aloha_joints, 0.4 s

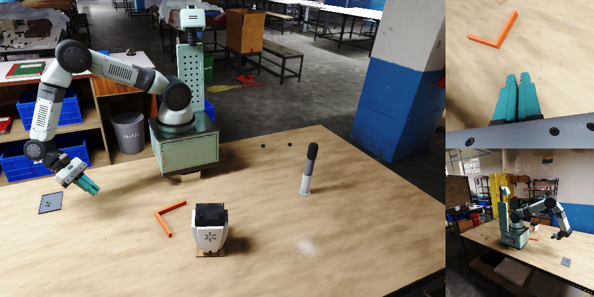R joints 86 56 9 99 29 66 37, 187 -378 135, 44 62 -65, 72 -68 -16, 6. Camera 1102 -277 797, -79 33 -52, 38 93 1
[1.508, 0.974, 0.156, 1.735, 0.508, 1.145, 0.638, 0.07]

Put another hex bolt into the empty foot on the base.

[1.489, 0.994, 0.286, 1.813, 0.570, 1.256, 0.623, 0.04]
